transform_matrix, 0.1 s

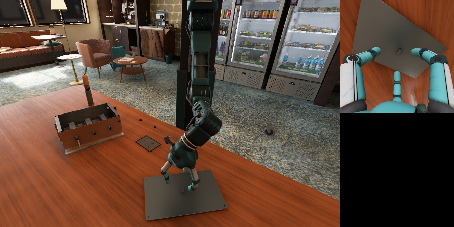R 563 -30 85, 0 0 -100, -27 96 0, 78, tips 0 -51 153, 39 23 153, -39 23 153. Base. Camera 1019 -18 616, -86 -11 -50, -13 99 1
matrix: -0.961 -0.275 -0.004 0.563 -0.275 0.961 -0.003 -0.030 0.004 -0.001 -1.000 0.085; gripper: 0.078; thumb: 0.000 -0.051 0.153; index: 0.039 0.023 0.153; middle: -0.039 0.023 0.153
base: 0.000 0.000 0.000

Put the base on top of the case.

matrix: -0.959 -0.283 0.001 0.562 -0.283 0.959 0.005 -0.028 -0.002 0.004 -1.000 0.081; gripper: 0.074; thumb: 0.000 -0.056 0.152; index: 0.034 0.020 0.152; middle: -0.034 0.020 0.152
